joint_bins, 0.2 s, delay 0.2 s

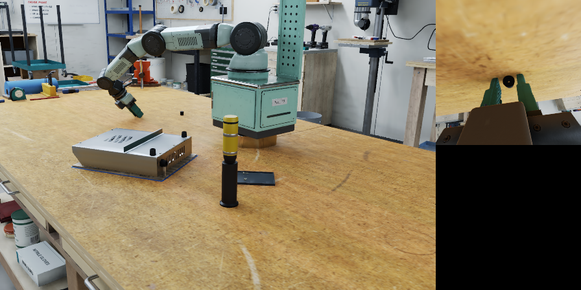R joints 57 87 -17 42 -19 72 -52, 148 -604 779, -64 0 -77, 0 -100 0, 28. Camera 1094 1133 1217, -61 -74 -29, -78 63 1

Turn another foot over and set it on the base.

127 122 128 134 128 127 127 77
